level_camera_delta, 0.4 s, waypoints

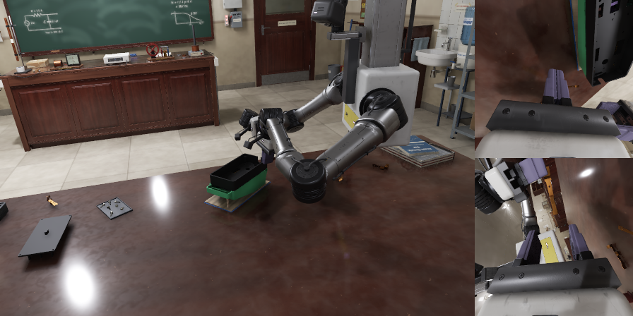R 96 543 1422, 43 19 -88, 4 97 23, 50. L 81 569 1246, -9 99 12, -43 -15 89, 0. Base. Camera 779, -2 41 91, 100 6 0

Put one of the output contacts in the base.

R512505478498499499503 L489489564504499500501 B500500500
